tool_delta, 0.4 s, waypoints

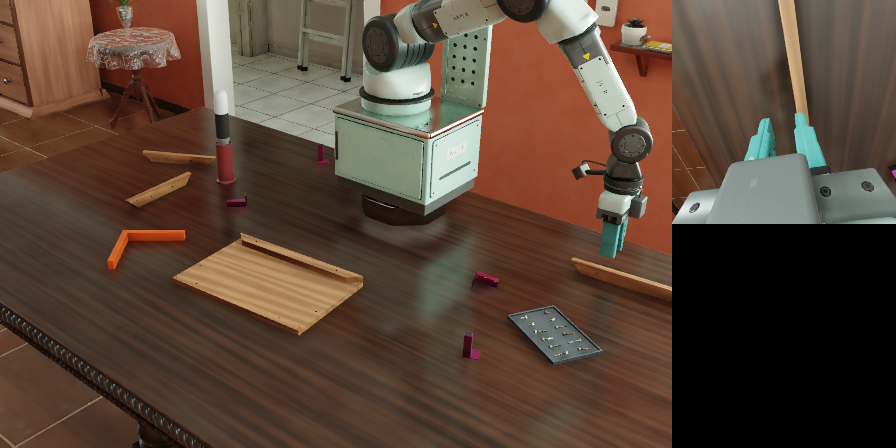R 528 755 1374, 0 100 0, -60 0 -80, 26. Camera 815, 0 46 89, 100 0 0

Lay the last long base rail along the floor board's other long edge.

R507522524500500500500
